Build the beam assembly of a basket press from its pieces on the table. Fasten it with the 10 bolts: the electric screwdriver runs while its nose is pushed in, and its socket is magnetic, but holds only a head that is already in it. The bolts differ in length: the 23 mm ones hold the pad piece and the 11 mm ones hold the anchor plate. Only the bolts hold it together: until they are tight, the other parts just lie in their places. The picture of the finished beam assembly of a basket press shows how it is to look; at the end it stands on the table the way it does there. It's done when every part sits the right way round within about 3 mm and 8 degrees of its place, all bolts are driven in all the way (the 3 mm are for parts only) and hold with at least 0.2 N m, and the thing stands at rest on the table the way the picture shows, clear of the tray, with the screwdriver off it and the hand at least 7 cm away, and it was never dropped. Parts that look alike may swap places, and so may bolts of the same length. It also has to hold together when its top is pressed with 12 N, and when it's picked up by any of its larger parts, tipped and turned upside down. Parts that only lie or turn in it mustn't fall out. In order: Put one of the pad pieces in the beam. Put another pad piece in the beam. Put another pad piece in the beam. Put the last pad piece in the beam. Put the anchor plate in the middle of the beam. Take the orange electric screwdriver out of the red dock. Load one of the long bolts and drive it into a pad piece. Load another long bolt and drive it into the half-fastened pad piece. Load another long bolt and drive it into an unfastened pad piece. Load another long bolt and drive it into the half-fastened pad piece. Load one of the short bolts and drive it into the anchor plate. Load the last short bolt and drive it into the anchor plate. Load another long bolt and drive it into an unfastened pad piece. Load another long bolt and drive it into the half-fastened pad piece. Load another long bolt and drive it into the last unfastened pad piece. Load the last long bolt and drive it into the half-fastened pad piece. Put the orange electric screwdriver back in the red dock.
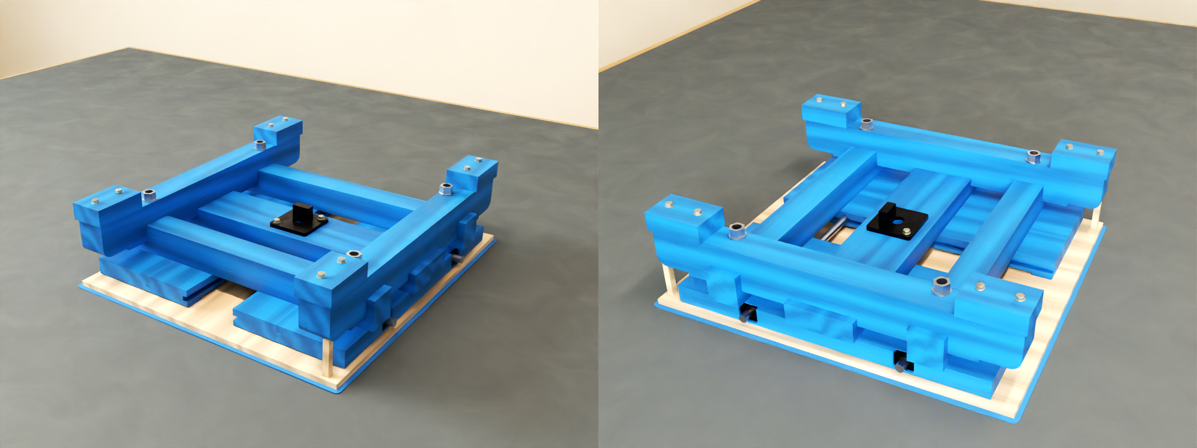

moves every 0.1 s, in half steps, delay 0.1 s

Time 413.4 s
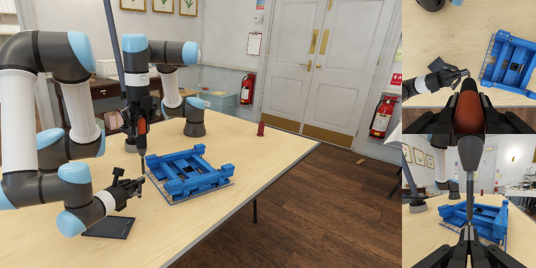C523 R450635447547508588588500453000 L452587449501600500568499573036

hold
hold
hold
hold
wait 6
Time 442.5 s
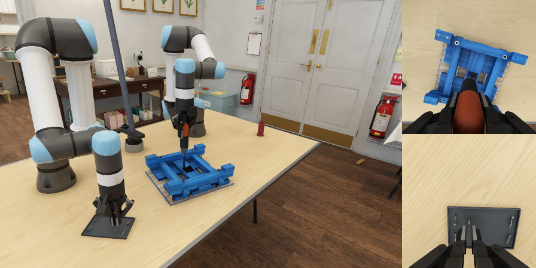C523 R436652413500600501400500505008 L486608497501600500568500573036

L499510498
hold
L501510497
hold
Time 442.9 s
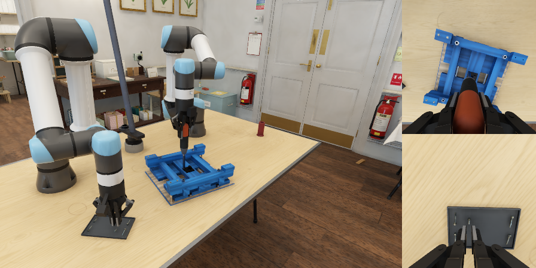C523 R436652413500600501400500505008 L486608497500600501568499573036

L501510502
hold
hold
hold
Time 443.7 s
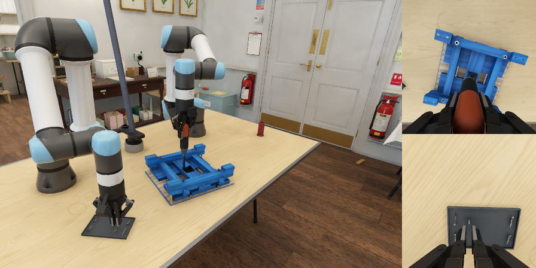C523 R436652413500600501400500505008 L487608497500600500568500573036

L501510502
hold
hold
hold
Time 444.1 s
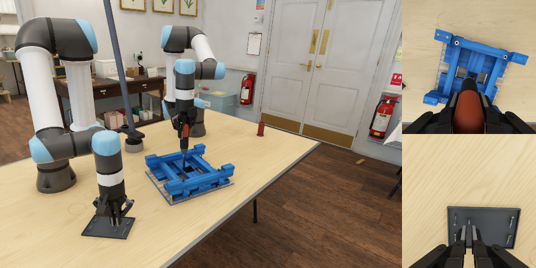C523 R436652413500600501400500505008 L487609497500600500568500573036

L500510500
hold
hold
hold
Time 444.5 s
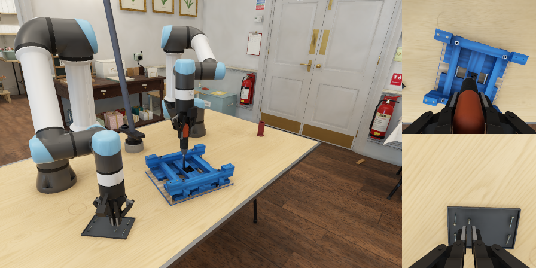C523 R436652413500600501400500505008 L487609497500600500568500573036

hold
hold
L500510500
hold
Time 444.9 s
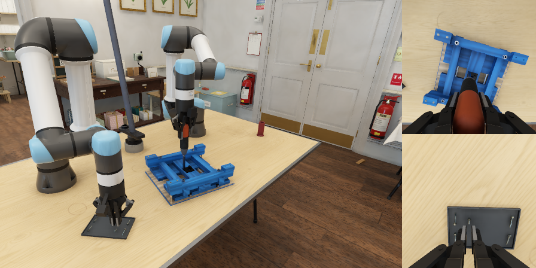C523 R436652413500600501400500505008 L487609497500600500568500573036

hold
hold
hold
hold
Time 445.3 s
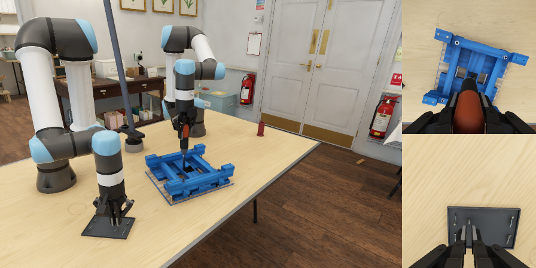C523 R436652413500600501400500505008 L487609497500600500568500574036

hold
hold
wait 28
R500506500
R498514501
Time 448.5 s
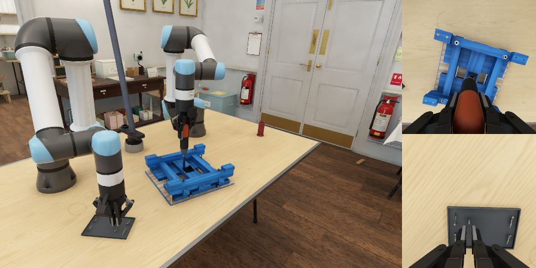C523 R436652413500600501400500505008 L487609497500600500568500573036

R498518501
R500518500
R500514500
R500510500
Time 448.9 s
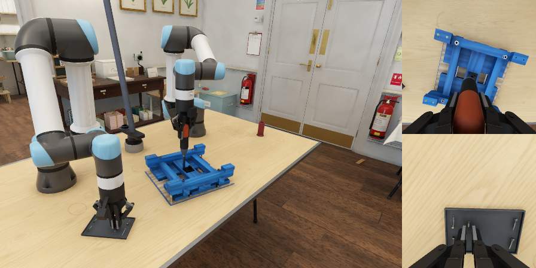C523 R436656413500600501400500505008 L487609497500600500568500573036

hold
hold
R500500500499500498503
R500500500499500498503
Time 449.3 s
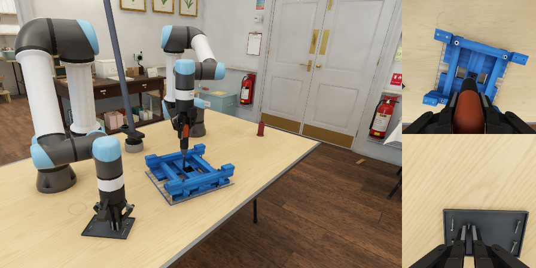C523 R436657413500600501400500505009 L487609497500600500568500573036

R500500500500500500496
hold
hold
hold
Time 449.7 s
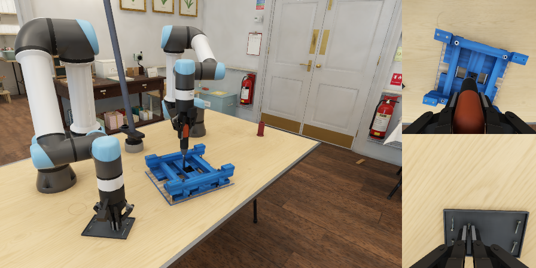C523 R436657413500600501400500505006 L487609497500600500568500573036

hold
R499500498
R501500496
R501502497
R500504500
hold
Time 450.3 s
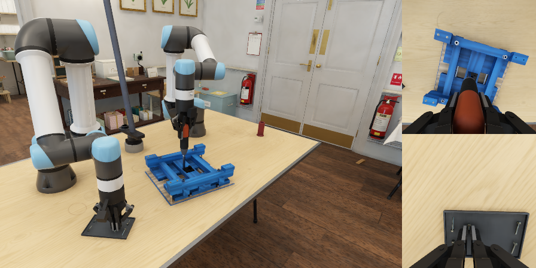C523 R436657413500600501400500505006 L487609497500600500568500573036

hold
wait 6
R500500500500500500495
hold
hold
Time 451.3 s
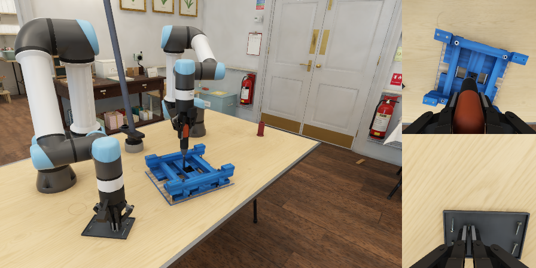C523 R436657413500600501400500505002 L487609497500600500568500573036

hold
hold
hold
hold
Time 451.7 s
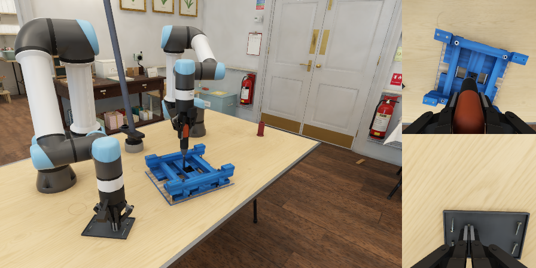C523 R436657413500600501400500505001 L487609497500600500568500573036

hold
hold
hold
hold
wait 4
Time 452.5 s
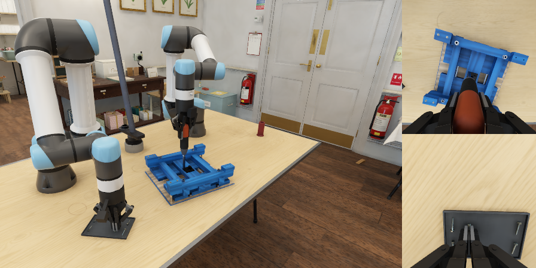C523 R436657413500600501400500505001 L487609497500600500568500573036

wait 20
R500498500 L501508502
R500494500 L501504502
R500484500504508501500 L500496500
R499476503511518500500 L498486501
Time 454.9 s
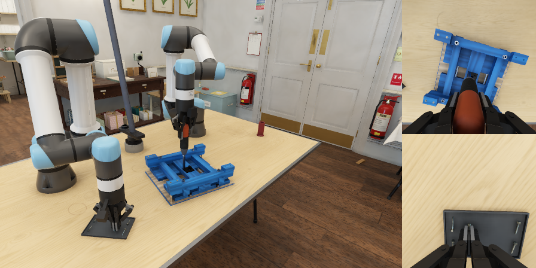C523 R436656413500600501400500505001 L487608497500600500568500573036

R500472506518530502500 L494472496
R503474509525544504500 L490452489
R505478513532556508500 L482440474
R505482520538562510500 L471436461
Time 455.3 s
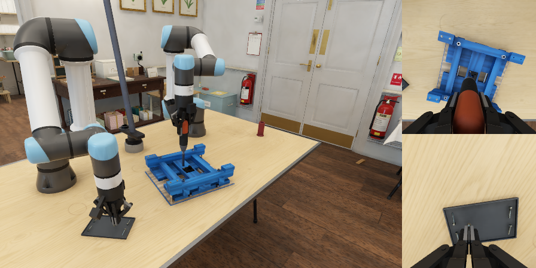C523 R436651414501599515405496532001 L485601495500600500568500573036

R504486524539568514500 L460436448
R505490526540568516500 L453440440
R505492526540566518500 L450448435
R507492525540566522500 L446454430
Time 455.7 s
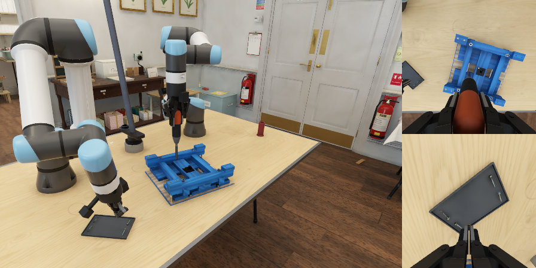C523 R437648419504591540433473569001 L476588484501600500568499573036

R507494525541564526500 L444460426
R507496525543564527500 L443466423
R506496523544562529500 L441470423
R506494523543562531500 L440476421498500501500
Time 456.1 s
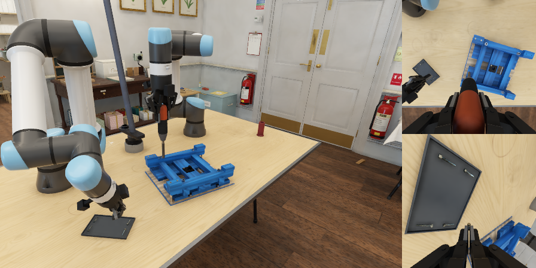C523 R439646425512578562479441578001 L464580467501600500568499573036

R506494523544558533500 L440484421
R507496525546558535500 L439496424
R509496525547556538500 L446510432
R508494523547552538500 L456526441
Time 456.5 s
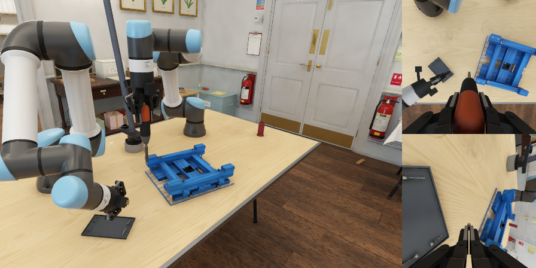C523 R440645430525560576528421554001 L451578451501600500568499573036

R505494521549550538500 L469534456
R506494523553550541500 L479538471
R507492521553546541500 L492528488
R507492521553542541500 L499516496
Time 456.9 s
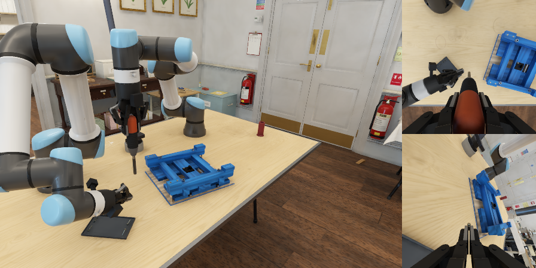C523 R442643435539541583565425506001 L445585442501600500568500573036

R507490519555542542500 L500506500
R506488517554540540500
R503486516554536540500
R505482515556532539500
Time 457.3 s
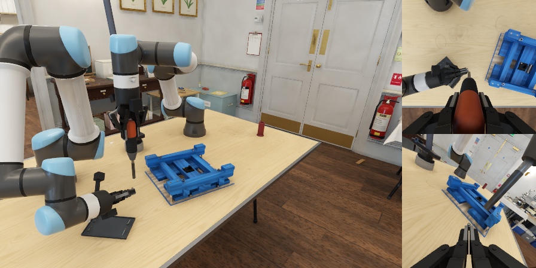C523 R443641439555522581580457458001 L445587442500600499568500573036

R504480511552528534500 L500498500
R502478506541524526500
R501480502528516518500
R501484502516508509500
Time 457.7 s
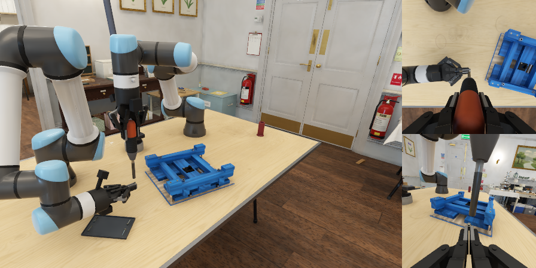C523 R444636441566510574575495434001 L445587442501600500568500573036

R500490500508502504500
hold
R500498500
hold
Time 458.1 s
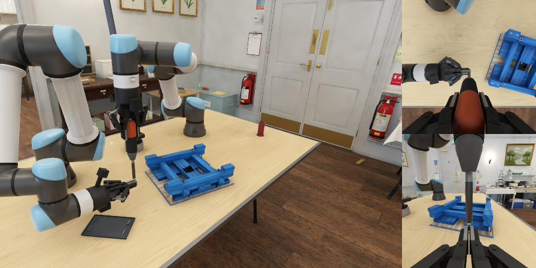C523 R444634441567508573574501432001 L445587442501600500568500573036

hold
hold
hold
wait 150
L501500504
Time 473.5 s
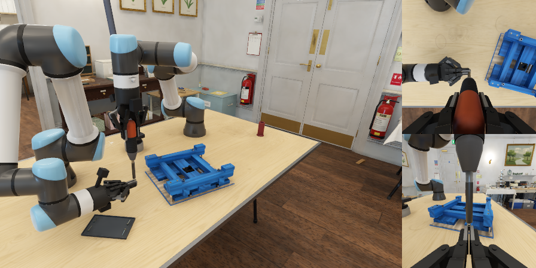C523 R444634441567508573574500432001 L445587442501600500568500573036

L504500505
L503500503
L501502502
L498506501
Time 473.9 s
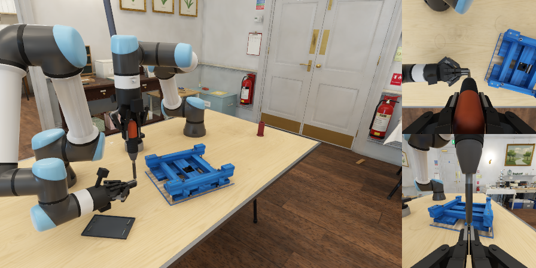C523 R444634441567508573574500432001 L446588443501600500568500573036

L498508501
L500508500
L500510500
L500512500
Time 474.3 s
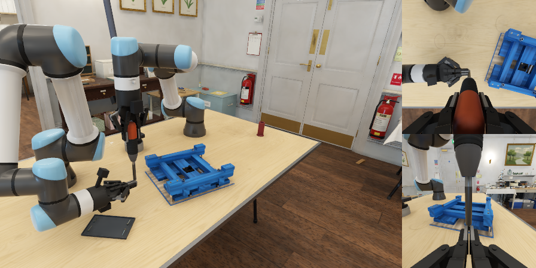C523 R444635441567508573574500432001 L445589443501600499568500573036

L500512500
hold
hold
L500502500
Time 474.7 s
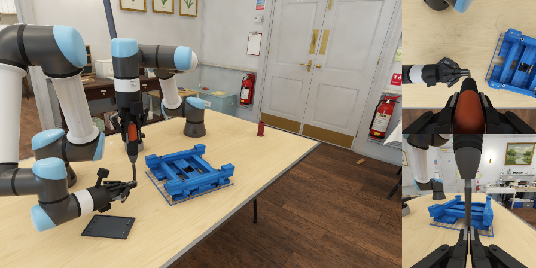C523 R444635441568509573573500432001 L445590443501600500568500573036

L500498500
R500498500
R500500500
hold
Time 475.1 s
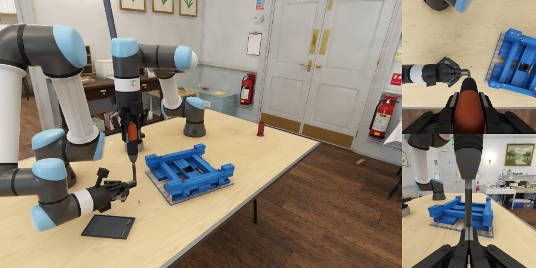C523 R444635441567508573574500432000 L445590443501600499568500573036

hold
hold
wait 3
L500496500
L500488500
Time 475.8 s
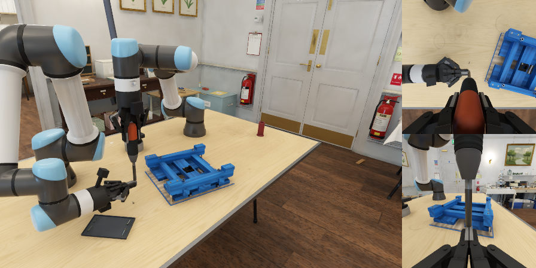C523 R444635441567508573574501432000 L445590443501600500568500573036

L500478500
L500466500
L500498500
hold
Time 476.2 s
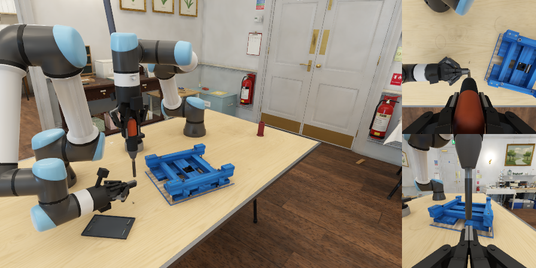C523 R444634441567508573574500432000 L445586443501600499568500573036

hold
hold
hold
hold
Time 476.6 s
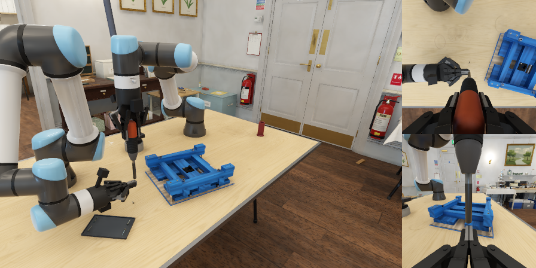C523 R444635441567508573574500432000 L445588443501600500568500573036

hold
hold
hold
L500498500
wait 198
R494500496 L500494500
R490498489497500499500 L500488500
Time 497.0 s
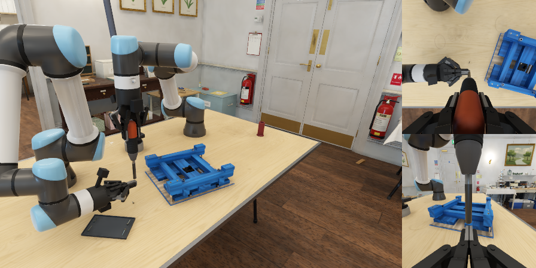C523 R444635441567508573574500432000 L445588443501600500568500573036

R483498481492496496500 L503478501
R477498478486490490514 L510470503
R476500481472482480510 L525462506
R480502490458474470500 L541460507
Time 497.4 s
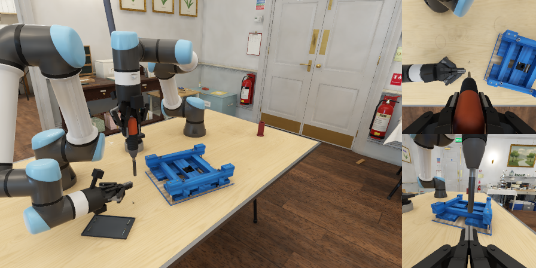C523 R440634437564510576576491436015 L447583443501600499568500573036

R487506500448464461500 L556464510
R493510509445460458500 L565474511
R498510513444456454500 L565482511
R499510515445454454500 L552486509
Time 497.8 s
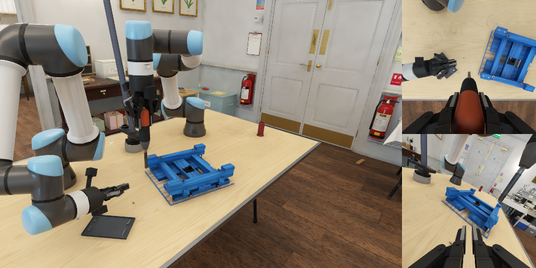C523 R437636438549524584580448469010 L459577446500600499568500573036

R501510515447452453500 L534492505502500499500
R501510515450450454500 L520496502
R501510515454448453500
R500510513455446452500 L503498501
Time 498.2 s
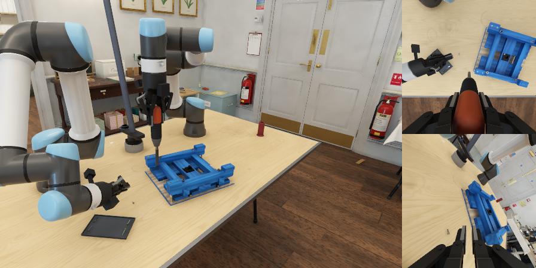C523 R437638441529543585556420521010 L466576446500600500568499573036

R500510513456444454500
R501510515459444455500
R503510514461442456500
R502510512464440458500
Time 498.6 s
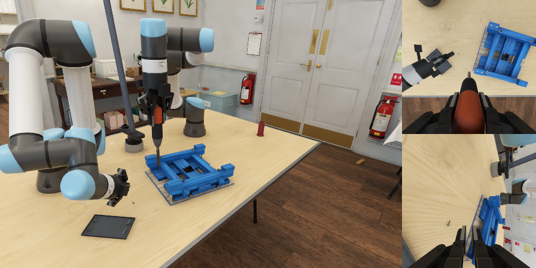C523 R437641444513561578508421561010 L466576447501600500568499573036

R502508512464438458500
R502508512464436460500
R502510512465432461500
R504510511468430463500
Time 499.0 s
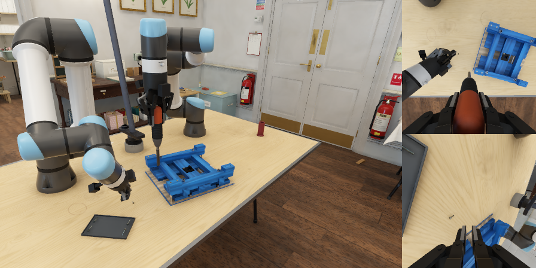C523 R438643446501578563452445569010 L466576447501600500568499573036

R502510512468430465500
R502510512469430466500
R504512511470428470500
R505512509469426473500
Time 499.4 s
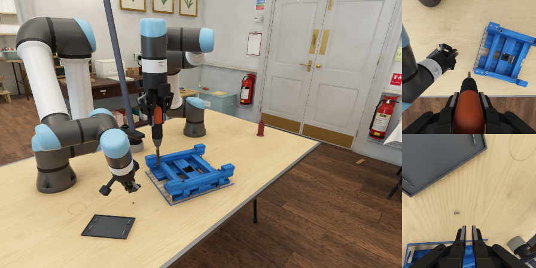C523 R438645449494590542411476540010 L466576447501600500568499573036

R503512509469426473500
R501514510470426476500
R503516508470428481500
R502516506471434483500
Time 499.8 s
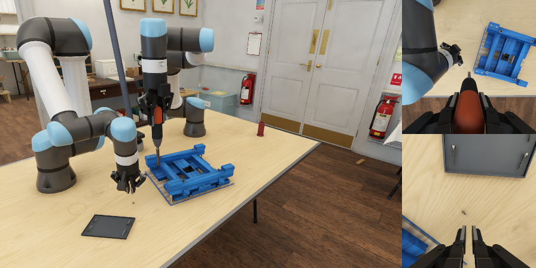C523 R439648450495598518401497487010 L466576447500600500568499573036

R501518504476446487500
R501520502484460491500
R500516500492478494500
R500510500495492498500
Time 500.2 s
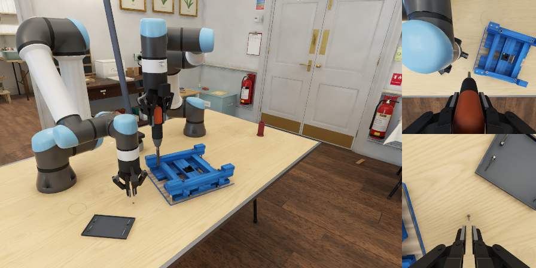C523 R439652451500600502412501452010 L466576447500600500568499573036

hold
hold
hold
hold
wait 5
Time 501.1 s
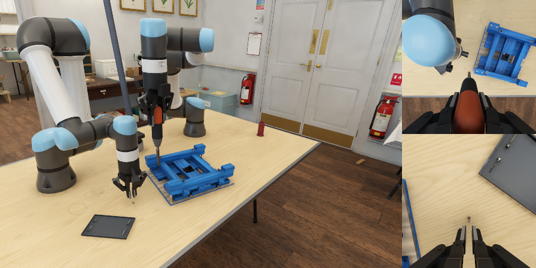C523 R439653451501600501413501451010 L466576447501600500568499573036

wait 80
R500502500500496500500
R502506499500494500500
R502508499500492500500
R499508498500492500500
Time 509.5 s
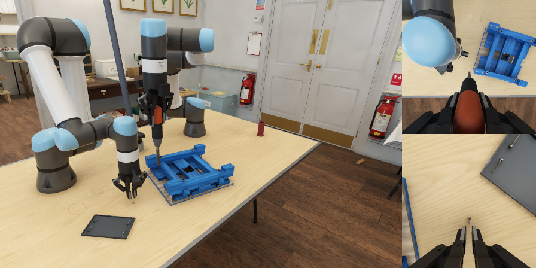C523 R439654451501600501415501447010 L466576447501600500568499573036

R499508498498492501500
R501508497498492501500
R501510497500490500500
R501508497500492500500
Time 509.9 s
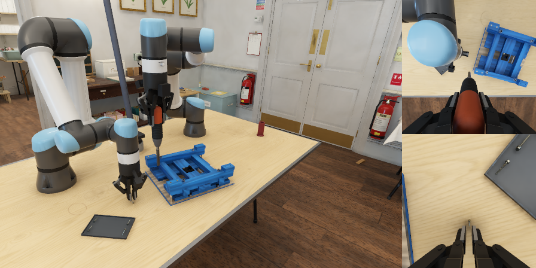C523 R440656450500600500419500442010 L466576447501600500568499573036

R499508498
R500508500500498500500
hold
R500502500
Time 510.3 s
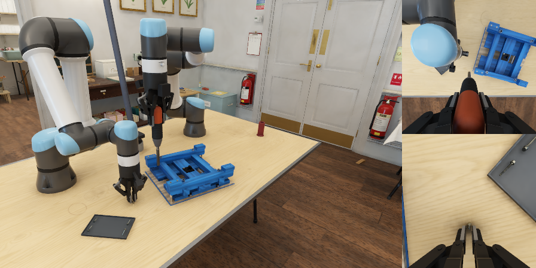C523 R440658450500600500420500440010 L466576447501600500568499573036

R500500500498500501503
R500500500498500501503
R500500500500500500496
hold
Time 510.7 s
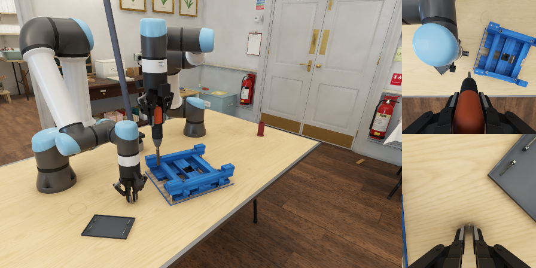C523 R440658450500600500420500440013 L466576447500600500568499573036

hold
hold
hold
hold
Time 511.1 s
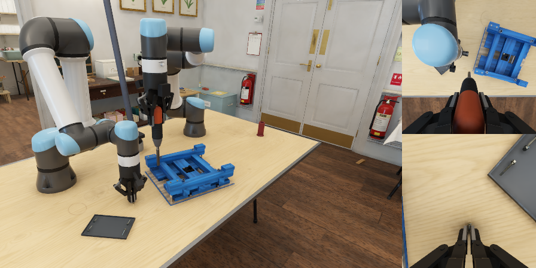C523 R440658450500600500420500440004 L466576447501600500568499573036

hold
R501500497
R503500497
R501502497
R500508500
R500510500
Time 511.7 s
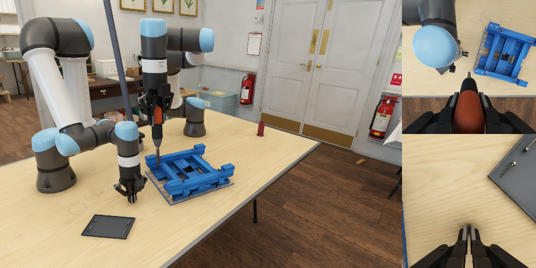C523 R440658450500600500420500440004 L466576447501600500568499573036

R500500500
hold
hold
hold
